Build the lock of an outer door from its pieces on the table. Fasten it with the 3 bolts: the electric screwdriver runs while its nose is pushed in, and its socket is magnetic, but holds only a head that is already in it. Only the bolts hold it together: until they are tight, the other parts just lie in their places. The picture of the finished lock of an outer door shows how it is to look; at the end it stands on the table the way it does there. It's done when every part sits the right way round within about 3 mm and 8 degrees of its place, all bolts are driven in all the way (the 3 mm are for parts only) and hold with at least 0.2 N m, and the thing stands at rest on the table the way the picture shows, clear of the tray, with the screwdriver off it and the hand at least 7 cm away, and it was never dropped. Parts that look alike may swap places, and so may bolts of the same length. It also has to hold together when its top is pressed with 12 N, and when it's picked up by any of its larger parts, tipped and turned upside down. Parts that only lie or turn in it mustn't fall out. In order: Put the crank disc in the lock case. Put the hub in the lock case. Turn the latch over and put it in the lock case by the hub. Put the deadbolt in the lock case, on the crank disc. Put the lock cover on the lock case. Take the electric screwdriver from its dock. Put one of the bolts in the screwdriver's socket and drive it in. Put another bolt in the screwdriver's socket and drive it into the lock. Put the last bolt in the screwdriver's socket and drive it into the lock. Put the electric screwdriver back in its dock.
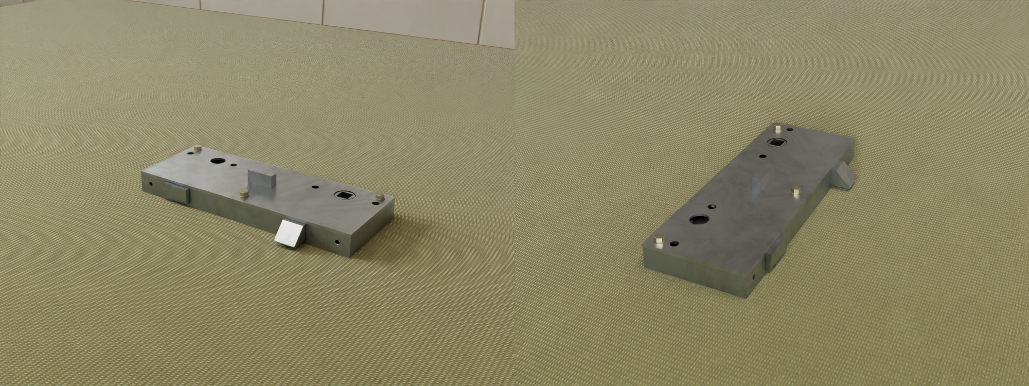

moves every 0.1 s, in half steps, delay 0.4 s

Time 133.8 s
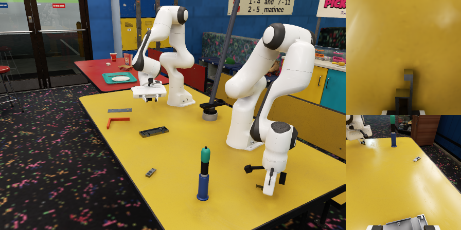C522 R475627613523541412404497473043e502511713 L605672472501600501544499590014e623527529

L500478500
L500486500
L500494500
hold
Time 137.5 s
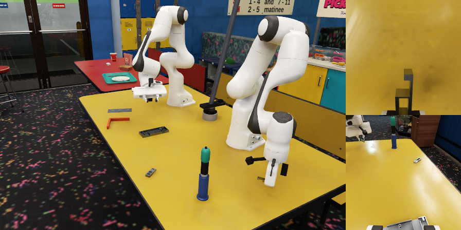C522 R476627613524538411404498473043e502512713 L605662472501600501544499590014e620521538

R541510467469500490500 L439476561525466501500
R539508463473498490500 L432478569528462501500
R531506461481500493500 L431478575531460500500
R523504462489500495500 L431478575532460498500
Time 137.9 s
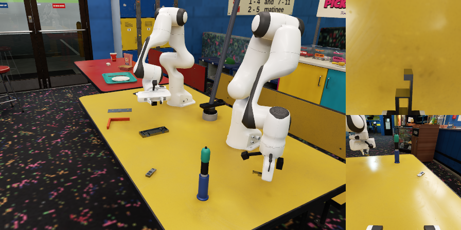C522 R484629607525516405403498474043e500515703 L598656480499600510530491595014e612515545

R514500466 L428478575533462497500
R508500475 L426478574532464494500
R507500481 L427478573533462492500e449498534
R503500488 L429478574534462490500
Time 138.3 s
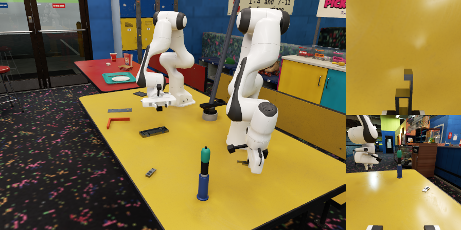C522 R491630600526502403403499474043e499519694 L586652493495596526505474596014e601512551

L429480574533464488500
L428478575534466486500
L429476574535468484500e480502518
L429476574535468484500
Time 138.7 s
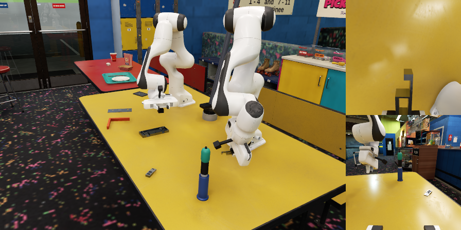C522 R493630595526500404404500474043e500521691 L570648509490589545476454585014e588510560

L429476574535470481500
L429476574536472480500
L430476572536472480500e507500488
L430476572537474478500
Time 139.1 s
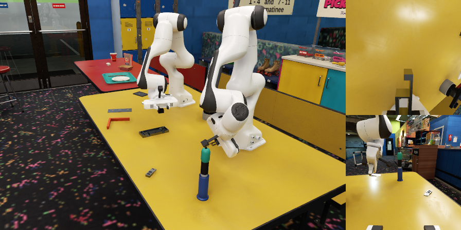C522 R493630595526500404404500474043e500522691 L555644525486577563451440563014e581511566

L429476574538476476500
L429476574538476476500
L430478572537478474500e558512413
L428478571537482474500
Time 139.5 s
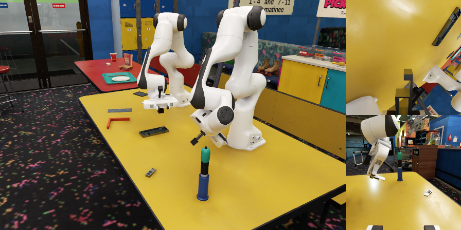C522 R493630595526500404404500474043e500522691 L541639540482562577430437534014e580511567

L427476573537484474500
L429478574537484471500
L430478572538486469500
L430478572538488469500e487546422
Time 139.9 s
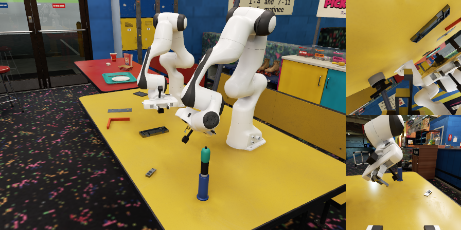C522 R493630595526500404404500474043e500521691 L524634558479540589414449502014e591513549

L430478572538492469500
L436478566534494472500
L444482557529494476500
L455488543523496481500
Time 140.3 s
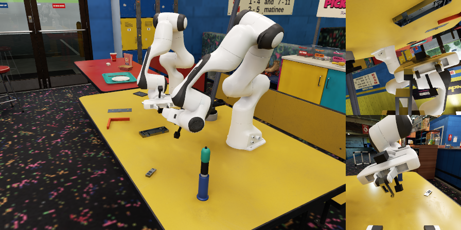C522 R493630595526500404404500474043e500521691 L511629572477523595406469484014e592518536

L471492529517498487500
L482496517510498492500
hold
hold
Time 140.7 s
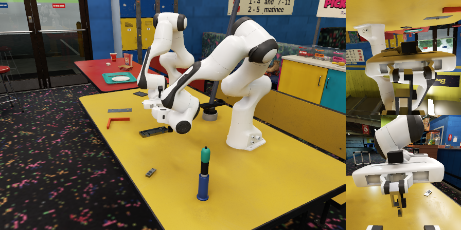C522 R493630595526500404404500474043e500521691 L498625585476505597403493476014e585528524

hold
hold
hold
hold
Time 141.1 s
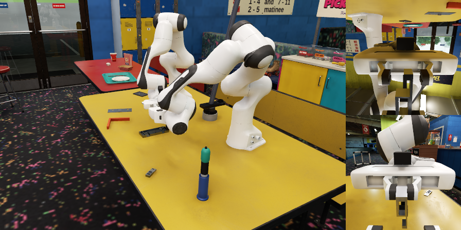C522 R493630595526500404404500474043e500521691 L495624588475500597403500475014e582532521

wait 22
R501500498499500502480
R502500492
R506500487
R508500479500502500500
R510500476
R509500477
R505498480
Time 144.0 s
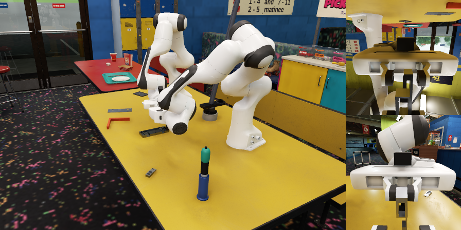C522 R493630594526500404404499474027e500522690 L495624588475500597403500475014e582532521

R502498485
R501500491
R500500496
R502500497
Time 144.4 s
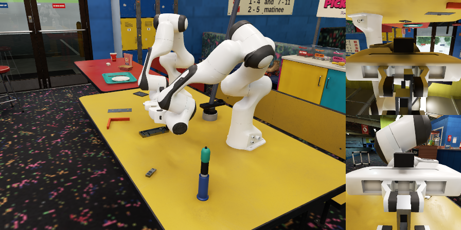C522 R495630589526500403403499474023e500523689 L495624588475500597403500475014e582532521

hold
hold
hold
hold
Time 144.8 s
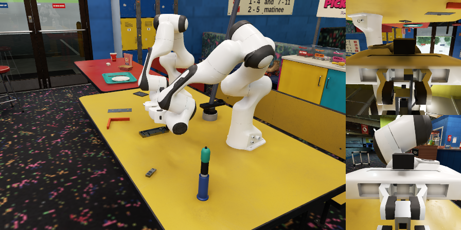C522 R495630587525500403403499475023e501523688 L495624588475500597403500475014e582532521

hold
hold
hold
hold
R500500500500502500476
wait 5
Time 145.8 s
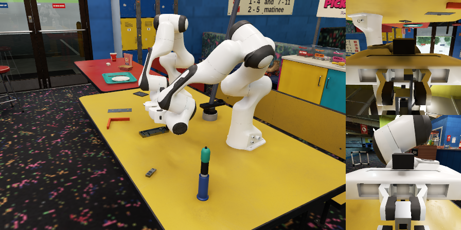C522 R495630587525500403403499475014e501523688 L495624588475500597403500475014e582532521

hold
hold
hold
hold
L500500500500500500514
L500500500500500500510
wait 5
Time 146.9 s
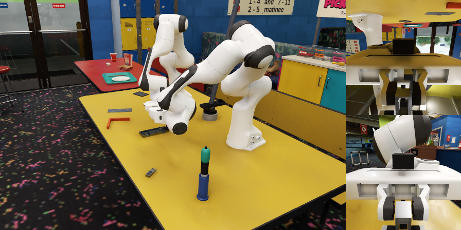C522 R495630587525500403403499475014e501523688 L495624588475500597403500475025e582532521

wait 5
R499500502 L499500497
R499500506 L501500491
R496500514 L504500482
R495504520504498500500 L508500467
R493508524511498505500 L508500456497500501500
R492514525519500507500 L509502447491500506500
R494520525529500513500 L505508442484502514500e518494502
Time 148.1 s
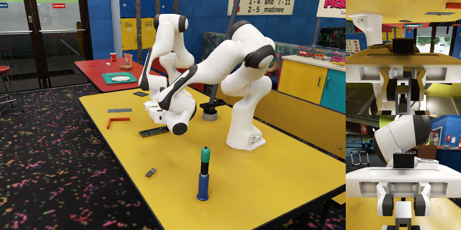C522 R495630588525500403403499475014e501523688 L495624586475500597403500475024e582531521

R496528521539498517500 L498516438475504522500
R496534518547498519500 L493520435465506530536
R497536517551498520500 L489524434455510538500
R497536517553496521500 L486528435451512542500
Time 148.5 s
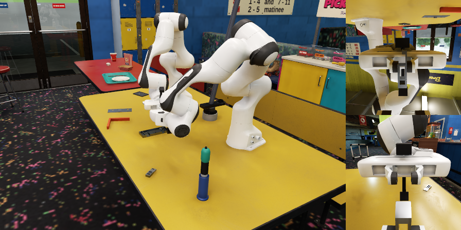C522 R493633593525511404403498475014e501521691 L497625577475503597403496475024e585530522

R495536516555496522500 L483530436448516543500
R495538516555496522500 L481530435447520540500
R497538517555494522500 L484530434447524540500
R497534517549494520500 L484528438452526536500
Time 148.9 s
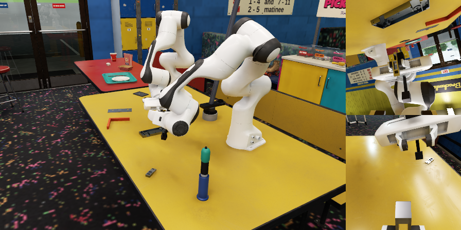C522 R492641598523549416405493470014e505518695 L495630562477527593408462489053e587527525

R494526513541496518500e514514478 L487524448460524527500e493498503
R494522510534496514500 L488520458466522521500
R496520507531496514500e524508487 L490518459469520521500
R498522508529496513500 L489518460470522519500
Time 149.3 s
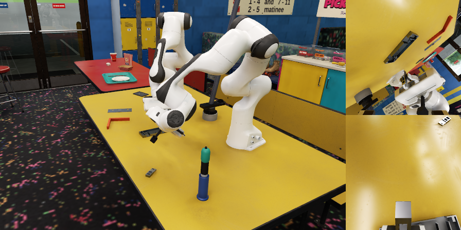C522 R491648602518577439407493464014e507520691 L492636549480551584422439518060e585525527

R501520510530496512500e541508490 L490518459468524518500
R499522513532496513500 L489518460468526518500
R502526513535494512500 L487522448462532519500
R498532515538494511500e545522476 L484526438457542520500
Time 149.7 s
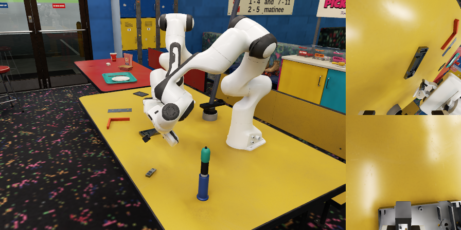C522 R490652604512592462409494459014e510522688 L489640539483567572439435546060e584525528

R494534513531494510500 L482528433454548518500
R496536510523496509500 L484528431455550517500
R499534506511498505500 L482528433454552514500
R501530503 L484530431454554509500
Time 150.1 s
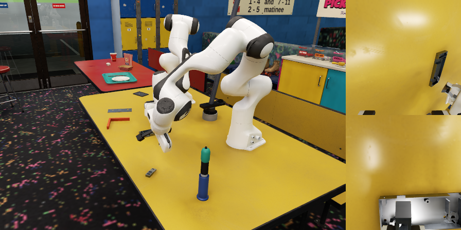C522 R490658606505599486411498455014e518525685 L487644529487582556462443573060e581526528

R499520502502500501500 L483530436457554504500
R502514501 L487530438460552501500
R501506498500500500500 L487532448465544500500
L488534458473536498500
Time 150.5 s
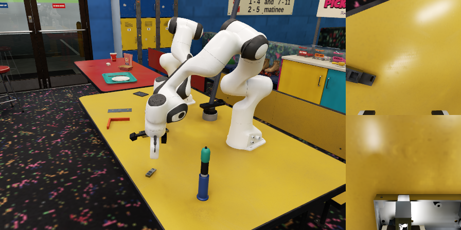C522 R489665608500600500412500452014e524530679 L483650514493595531501469595060e575528528

L493536472483524497500
R500500500 L496532483489512498500
L499524494
L501516498
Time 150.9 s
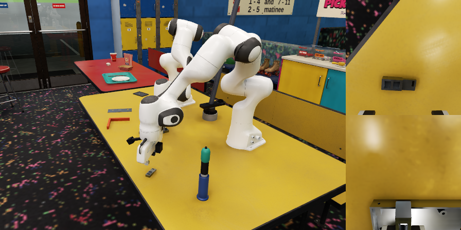C522 R489668608500600501412500452014e524532677 L480657502498600506536495593060e568531527

L500508500500500500500
hold
hold
hold
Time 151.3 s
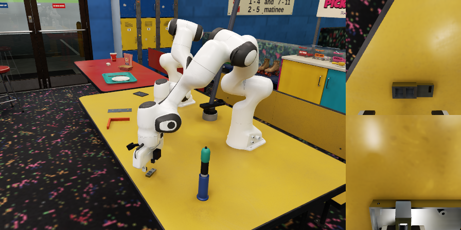C522 R489668608500600501412500452014e524532677 L479663498500600499544501590060e564535525

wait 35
R499502502
R497504501
R496506502
R497506501499500502500
R499506502
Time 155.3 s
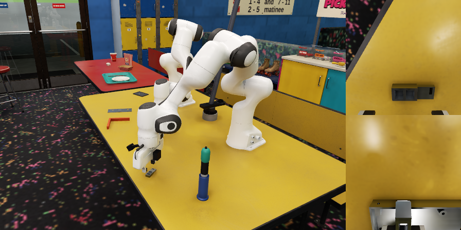C522 R489668608500600501412500452014e524532677 L479663498500600500544500590060e563536525

R502506501
hold
R503504502
R505504503
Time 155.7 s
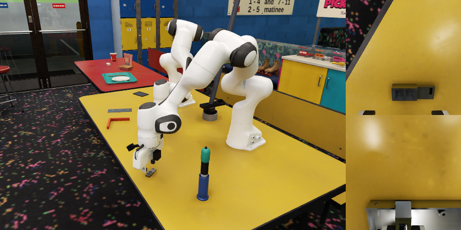C522 R488669608500600500412500452014e524533676 L479663498500600500544500590060e563536525

hold
hold
R500502500
hold
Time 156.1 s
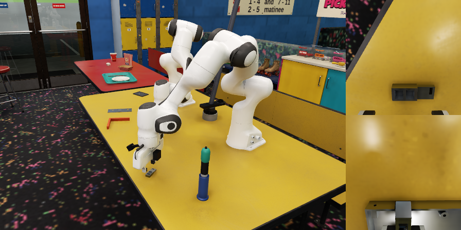C522 R489669609499600500412499452014e524533676 L479663498500600500544500590060e563536525

R500502500
R498504499
R498508499
R500508500
R501508498
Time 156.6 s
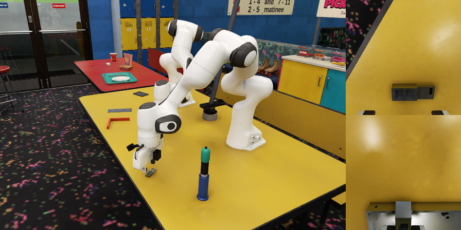C522 R489670609499600500412500452014e524533676 L479663498500600500544500590060e563536525

hold
R502502497
R502500497
R502500497
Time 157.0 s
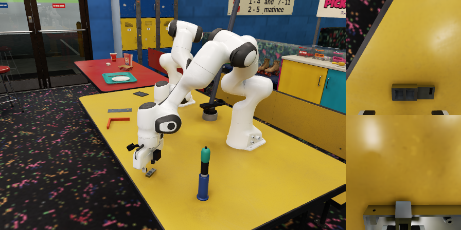C522 R489671609499600500412500452014e524534675 L479663498500600500544500590060e563536525

hold
hold
R500500500
hold
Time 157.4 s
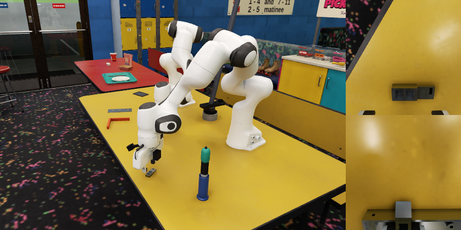C522 R489672608499600500412500452014e524535675 L479663498500600500544500590060e563536525

hold
hold
hold
hold
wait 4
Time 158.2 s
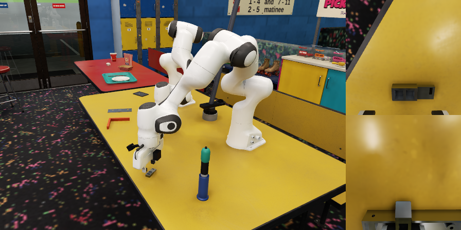C522 R489672608499600500412500452014e524535674 L479663498500600500544500590060e563536525

hold
R500500500500500500515
R500500500500500500507
hold
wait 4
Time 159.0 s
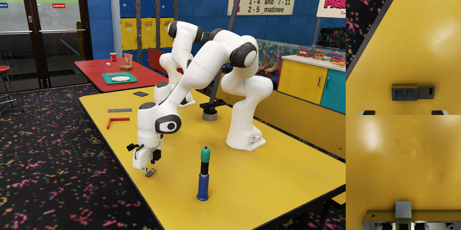C522 R489672608499600500412500452022e524535674 L479663498500600500544500590060e563536525

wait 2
R500498500
R500494500
R500490500
R500484500
R500480500
R501482498
R501486498
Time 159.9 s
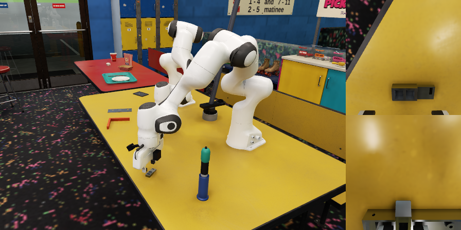C522 R489671608499600500412500452021e524534675 L479663498500600500544500590060e563536525

hold
hold
hold
hold
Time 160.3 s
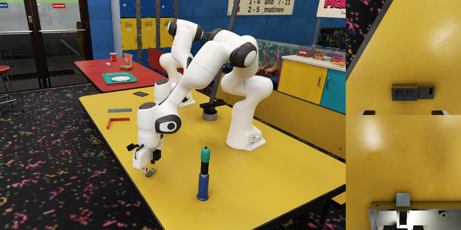C522 R489668608499600500412500452021e524532677 L479663498500600500544500590060e563536525

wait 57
L502502501500500500486
L502510501
L502518501497498501500
L501526503
L501526503
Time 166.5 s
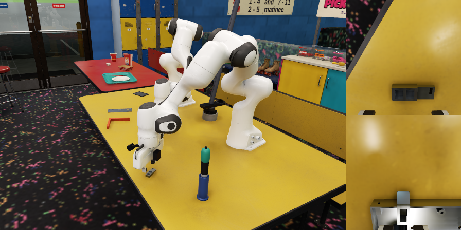C522 R489667608499600500412500452021e524532677 L479663498500600500544500590060e563536525

L501524498498500499500
L498518499e496512491
L499512502
L501508498
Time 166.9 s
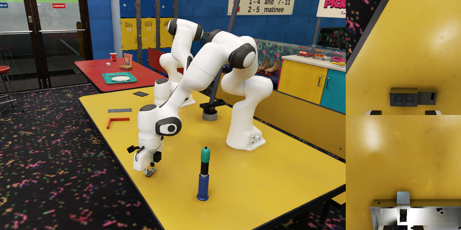C522 R489667608499600500412500452021e524532677 L480667499500600498543502590046e562537525

L499504502
L500504500
hold
L500502500
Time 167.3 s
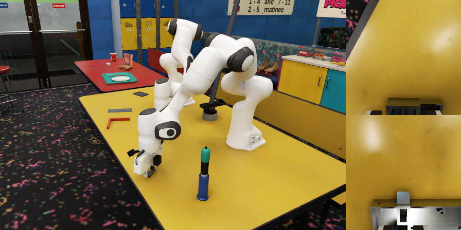C522 R489667608499600500412500452021e524532677 L480671499500600498543502590046e560540523

hold
hold
hold
hold
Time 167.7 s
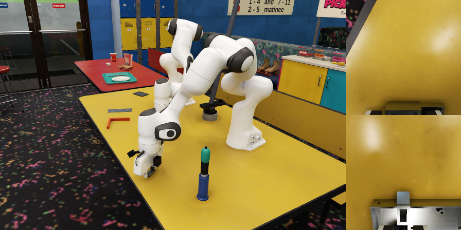C522 R489667608499600500412500452021e524532677 L480672499500600498543502590046e560541523

hold
L501502498
hold
L501504498
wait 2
